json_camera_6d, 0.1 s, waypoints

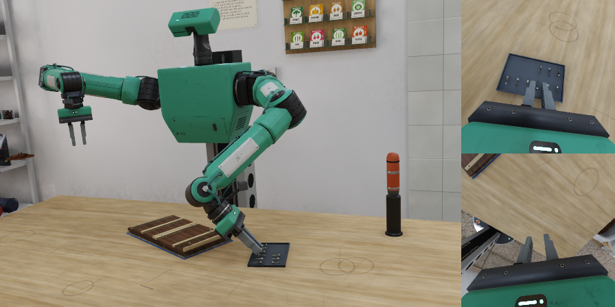R -533 -41 1738, 8 98 20, -94 14 -31, 24. L 69 248 1301, 71 70 4, -15 21 -97, 13. Base. Camera 528, -8 -98 -19
{"right": {"position": [-0.533, -0.041, 1.738], "rotation": [0.331, 0.161, -0.930, -0.940, 0.142, -0.311], "gripper": 0.024}, "left": {"position": [0.069, 0.248, 1.301], "rotation": [0.689, -0.680, -0.252, -0.151, 0.206, -0.967], "gripper": 0.013}, "base": [0.000, 0.000, 0.000]}

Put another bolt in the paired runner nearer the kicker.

{"right": {"position": [-0.533, -0.042, 1.738], "rotation": [0.334, 0.156, -0.930, -0.938, 0.148, -0.312], "gripper": 0.024}, "left": {"position": [0.074, 0.256, 1.303], "rotation": [0.687, -0.678, -0.262, -0.164, 0.206, -0.965], "gripper": 0.013}, "base": [0.000, 0.000, 0.000]}
